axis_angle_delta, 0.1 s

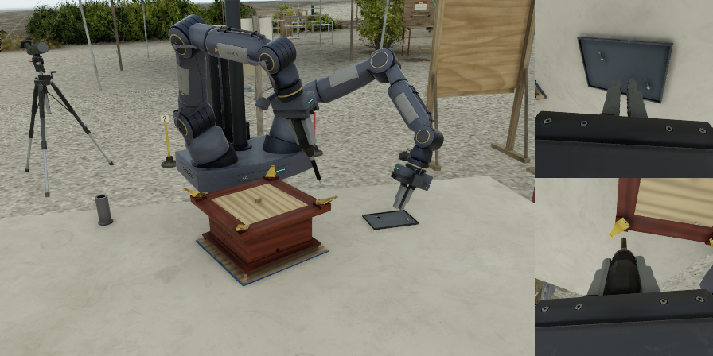R 555 -74 331, 4 32 -95, -95 -29 -13, 31. L 541 282 51, -5 -39 -92, 37 85 -38, 8. Base. Camera 1470 -656 659, -83 42 -37, 47 88 -3

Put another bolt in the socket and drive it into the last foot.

right position: 0.6 -4.4 0.3; rotation: -0.99 0.13 -0.01 4.2; gripper: 2.1
left position: 0.2 0.2 -0.2; rotation: 0.13 -0.36 -0.92 21.3; gripper: 0.9
base: 0.0 0.0 0.0
